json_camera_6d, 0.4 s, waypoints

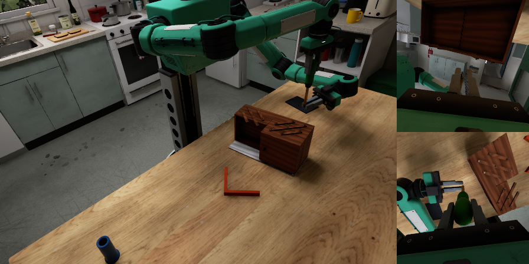R 422 -234 932, 10 79 61, -87 37 -34, 34. L 448 -110 1033, -90 40 -14, 36 55 -76, 10. Base. Camera 1544, -10 -78 -61
{"right": {"position": [0.422, -0.234, 0.932], "rotation": [0.487, 0.498, -0.718, -0.868, 0.366, -0.335], "gripper": 0.034}, "left": {"position": [0.448, -0.110, 1.033], "rotation": [0.229, 0.733, 0.640, 0.359, 0.548, -0.756], "gripper": 0.010}, "base": [0.000, 0.000, 0.000]}

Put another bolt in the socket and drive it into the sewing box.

{"right": {"position": [0.422, -0.241, 0.927], "rotation": [0.486, 0.499, -0.718, -0.869, 0.365, -0.335], "gripper": 0.000}, "left": {"position": [0.455, -0.113, 1.036], "rotation": [0.233, 0.736, 0.635, 0.353, 0.545, -0.761], "gripper": 0.011}, "base": [0.000, 0.001, 0.000]}
